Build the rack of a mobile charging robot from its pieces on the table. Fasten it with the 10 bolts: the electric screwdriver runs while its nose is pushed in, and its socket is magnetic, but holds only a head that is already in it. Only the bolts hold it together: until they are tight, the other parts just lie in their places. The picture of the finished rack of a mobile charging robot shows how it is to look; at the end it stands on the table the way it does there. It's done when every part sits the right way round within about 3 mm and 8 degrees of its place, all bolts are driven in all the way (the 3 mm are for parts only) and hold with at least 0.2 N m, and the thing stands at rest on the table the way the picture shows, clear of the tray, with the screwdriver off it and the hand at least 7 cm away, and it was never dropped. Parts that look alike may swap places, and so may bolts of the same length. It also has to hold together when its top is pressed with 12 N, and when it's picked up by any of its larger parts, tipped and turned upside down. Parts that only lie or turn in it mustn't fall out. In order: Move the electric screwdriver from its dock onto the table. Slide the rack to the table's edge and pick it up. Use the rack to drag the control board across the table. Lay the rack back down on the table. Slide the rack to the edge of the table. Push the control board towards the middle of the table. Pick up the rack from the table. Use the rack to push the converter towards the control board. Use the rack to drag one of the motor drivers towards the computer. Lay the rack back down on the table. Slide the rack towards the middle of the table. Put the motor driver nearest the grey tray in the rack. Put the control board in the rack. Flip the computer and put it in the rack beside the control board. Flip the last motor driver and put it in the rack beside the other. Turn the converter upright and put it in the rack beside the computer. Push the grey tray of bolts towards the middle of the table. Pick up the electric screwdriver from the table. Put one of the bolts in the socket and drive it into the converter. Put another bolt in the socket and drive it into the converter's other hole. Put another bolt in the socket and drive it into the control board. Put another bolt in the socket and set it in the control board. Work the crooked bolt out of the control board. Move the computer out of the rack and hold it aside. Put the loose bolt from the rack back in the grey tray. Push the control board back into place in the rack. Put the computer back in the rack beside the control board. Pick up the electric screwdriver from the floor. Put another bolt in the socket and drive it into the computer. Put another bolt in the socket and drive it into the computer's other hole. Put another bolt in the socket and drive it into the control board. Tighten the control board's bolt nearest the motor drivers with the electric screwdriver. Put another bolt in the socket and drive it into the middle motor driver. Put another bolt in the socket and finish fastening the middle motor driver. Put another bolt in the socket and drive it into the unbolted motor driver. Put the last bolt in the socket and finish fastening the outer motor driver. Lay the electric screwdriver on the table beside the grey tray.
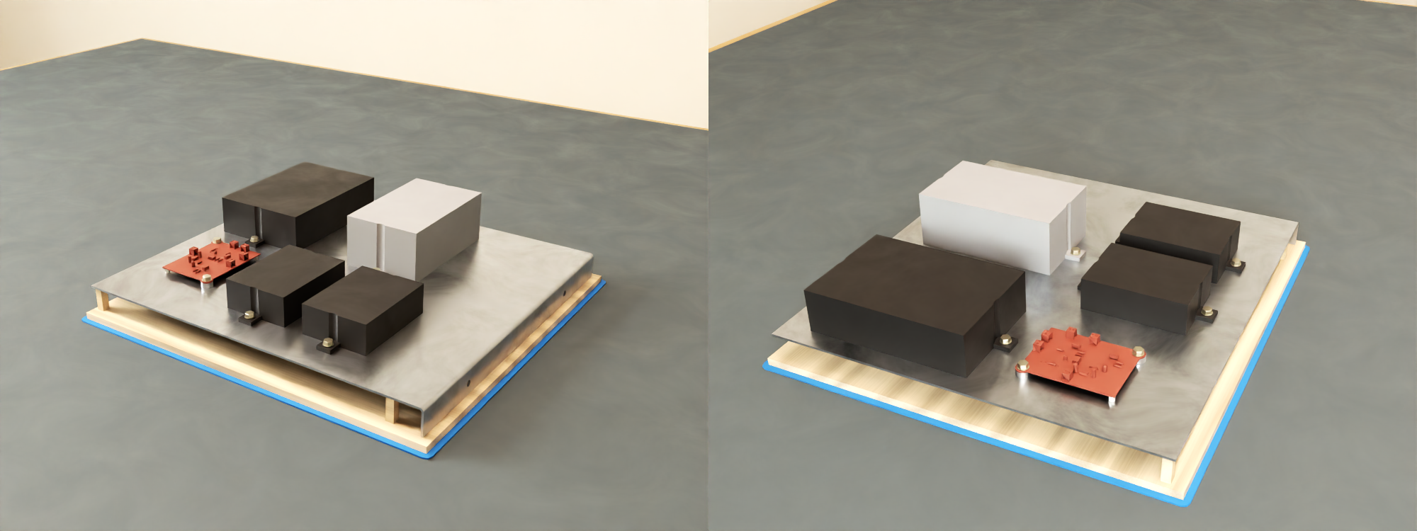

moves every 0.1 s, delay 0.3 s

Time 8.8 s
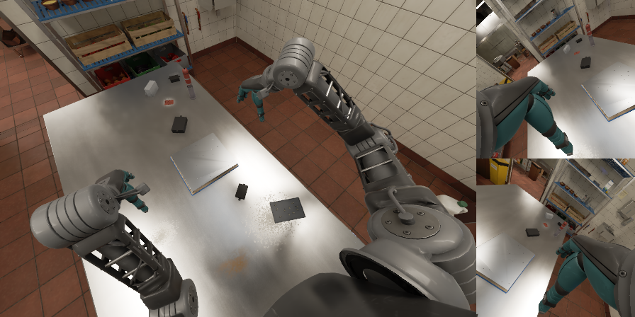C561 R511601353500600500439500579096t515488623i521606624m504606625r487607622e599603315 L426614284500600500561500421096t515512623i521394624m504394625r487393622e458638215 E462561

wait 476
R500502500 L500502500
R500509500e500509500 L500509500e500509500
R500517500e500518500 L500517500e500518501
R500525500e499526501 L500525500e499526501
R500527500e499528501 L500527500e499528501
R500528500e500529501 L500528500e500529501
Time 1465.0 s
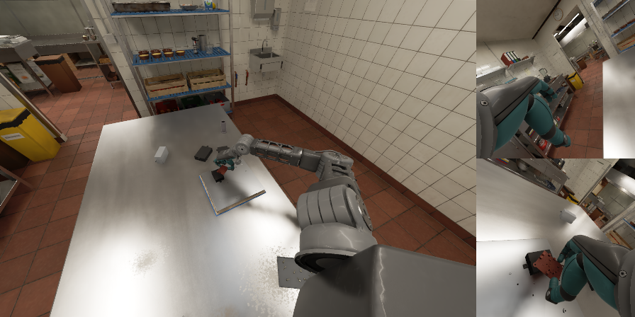C546 R484663391499600501407499537022t516522606i516573608m506544571r490540564e588607343 L388595197459587528572550451082t515502624i524405625m507405625r490460566e470626121 E424546

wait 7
R502500501500498500500
R505500503501493500500
R509501506501488500500
R513502508501485500500
R515502508501483500500
R515502508502482500500
R514502508502481500500
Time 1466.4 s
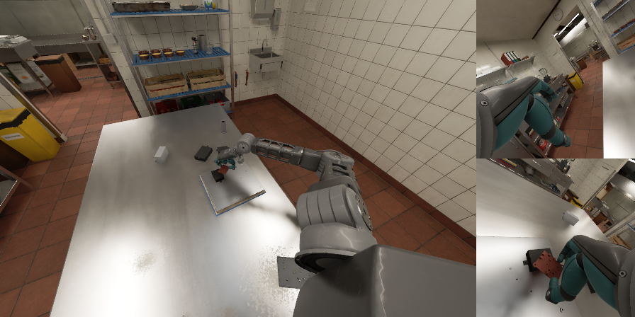C546 R486663393499600502404498529022t516522606i516573608m506544571r490540564e589607343 L388595197459587528572550451082t515502624i524405625m507405625r490460566e470626121 E424546

R514501509501482500500
R514501509501482500500
R514501509502482500500
R514502509502481500500e494497506
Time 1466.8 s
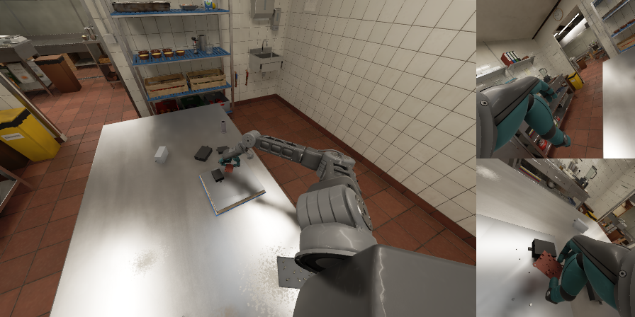C546 R492664396498600504400498504022t516522606i516573608m506544571r490540564e589607343 L388595197459587528572550451082t515502624i524405625m507405625r490460566e470626121 E424546

R514502509502481500500
R514501509501482500500
R514501508501482500500
R512504507501483500500
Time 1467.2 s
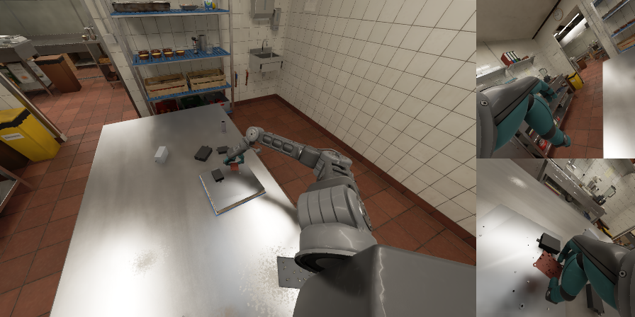C546 R498665399497600505402498478022t516522606i516573608m506544571r490540564e587607345 L388595197459587528572550451082t515502624i524405625m507405625r490460566e470626121 E424546

R510509506501487500500
R507513504501492499500
R504517502
R501517500e496501501
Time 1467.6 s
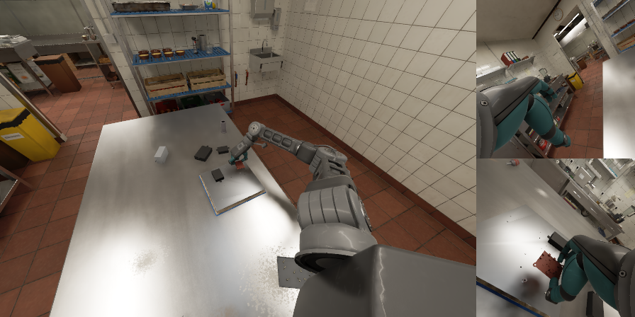C546 R504665403495600506411498454022t516522606i516573608m506544571r490540564e583606348 L388595197459587528572550451082t515502624i524405625m507405625r490460566e470626121 E424546

R500510500
hold
hold
R500500500
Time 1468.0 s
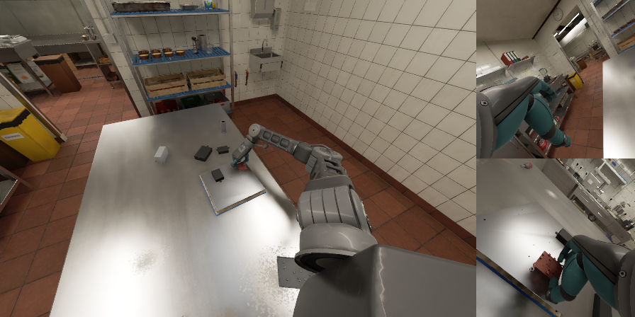C546 R506672404495600506415499447022t516522606i516573608m506544571r490540564e580606349 L388595197459587528572550451082t515502624i524405625m507405625r490460566e470626121 E424546

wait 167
R500502500500500501500
R499504500499499502500
R499506500
R498506501499498501500
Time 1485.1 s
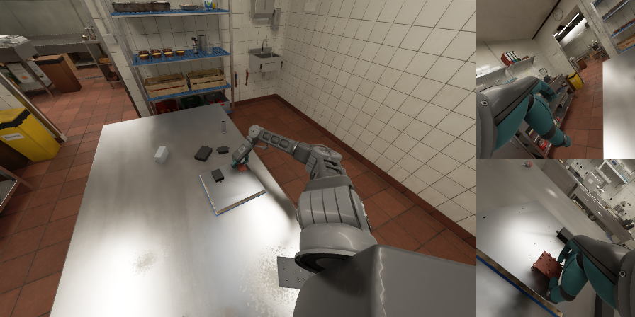C546 R506673404495600506415499448022t516522606i516573608m506544571r490540564e580606349 L388595197459587528572550451082t515502624i524405625m507405625r490460566e470626121 E424546

R499504501499499501500
hold
hold
hold
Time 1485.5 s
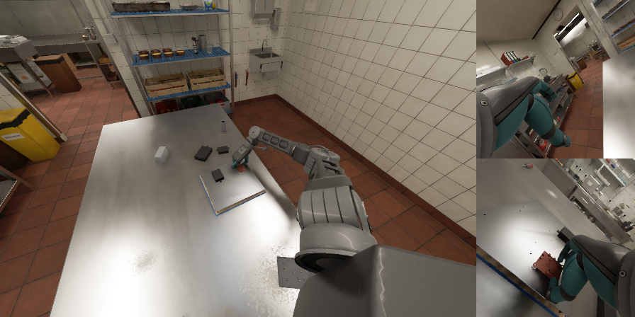C546 R505675404493600505416497446022t516522606i516573608m506544571r490540564e579607349 L388595197459587528572550451082t515502624i524405625m507405625r490460566e470626121 E424546

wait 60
R500501500
R500503500499499500500
R499504500
R499502500499499501500
